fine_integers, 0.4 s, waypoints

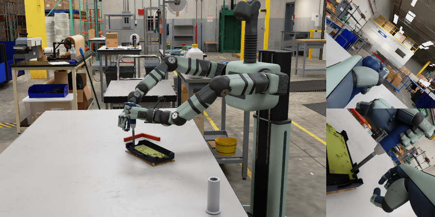R 684 -105 86, 23 23 -95, 67 67 32, 4, tips 14 27 90, 15 51 91, 6 36 63, -9 33 55. L 691 -80 213, 34 -93 12, -93 -35 -11, 0, tips 31 -54 86, 16 -29 64, 5 -27 62, -7 -24 58. Base. Camera 1300 1561 589, -43 -88 -22, -90 44 -1
68443,-10505,8596,11451,27543,4594,390,1437,2716,9030,1512,5117,9118,569,3615,6265,-864,3348,5508,69097,-8026,21333,13191,-10439,16122,0,3065,-5423,8634,1633,-2906,6357,465,-2698,6175,-725,-2369,5755,0,0,0

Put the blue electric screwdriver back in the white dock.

68504,-10484,8552,11455,27550,4592,372,1447,2705,9032,1515,5033,9119,568,3621,6224,-867,3401,5435,72437,-382,21362,11585,-5785,15669,0,2763,-6423,7935,1658,-3603,4157,460,-3698,4574,-909,-3765,4403,3,14,2
